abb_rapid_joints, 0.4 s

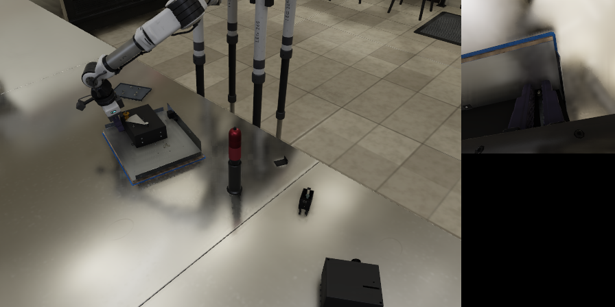R joints -30 102 124 97 72 64 -30, 701 -73 30, -18 6 -98, -44 -90 2, 12. Torso joints 674. Base. Camera 1429 884 856, -64 -42 -64, -55 83 0
MoveAbsJ [-30.3,102.0,124.2,97.1,72.3,63.9,-30.0], vmax, fine, tool0;
g_MoveTo 12.4;
Set_torso [674.1];
Set_base [0.0,0.0,0.0];

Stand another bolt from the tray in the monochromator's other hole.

MoveAbsJ [-30.6,102.7,123.6,97.7,71.7,64.4,-29.9], vmax, fine, tool0;
g_MoveTo 12.2;
Set_base [-0.1,-0.1,0.0];
